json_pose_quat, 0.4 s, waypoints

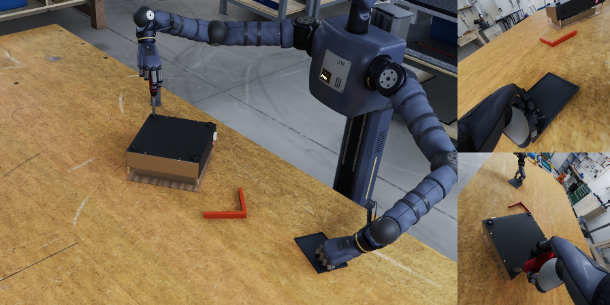R 646 -314 247, -3 -9 -100, 28 95 -10, 21, tips 11 31 123, 25 65 125, 7 68 125, -10 43 56, -22 42 51. L 494 468 -2, -15 -23 -96, -83 55 0, 2, tips 18 -34 106, 18 -60 107, 6 -43 74, -10 -40 66, -21 -39 59. Base. Camera 1475 1273 1152, -49 -67 -55, -83 56 6
{"right": {"position": [0.646, -0.314, 0.247], "rotation": [0.008, -0.144, -0.988, 0.049], "gripper": 0.021, "thumb": [0.011, 0.031, 0.123], "index": [0.025, 0.065, 0.125], "middle": [0.007, 0.068, 0.125], "ring": [-0.010, 0.043, 0.056], "little": [-0.022, 0.042, 0.051]}, "left": {"position": [0.494, 0.468, -0.002], "rotation": [0.124, 0.468, -0.873, 0.065], "gripper": 0.002, "thumb": [0.018, -0.034, 0.106], "index": [0.018, -0.060, 0.107], "middle": [0.006, -0.043, 0.074], "ring": [-0.010, -0.040, 0.066], "little": [-0.021, -0.039, 0.059]}, "base": [0.000, 0.000, 0.000]}

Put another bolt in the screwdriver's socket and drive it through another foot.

{"right": {"position": [0.648, -0.315, 0.241], "rotation": [0.007, -0.143, -0.988, 0.052], "gripper": 0.005, "thumb": [0.023, 0.065, 0.107], "index": [0.022, 0.051, 0.121], "middle": [0.006, 0.051, 0.119], "ring": [-0.010, 0.042, 0.056], "little": [-0.021, 0.041, 0.051]}, "left": {"position": [0.491, 0.461, -0.003], "rotation": [0.125, 0.468, -0.872, 0.066], "gripper": 0.003, "thumb": [0.018, -0.034, 0.107], "little": [-0.022, -0.039, 0.059]}}
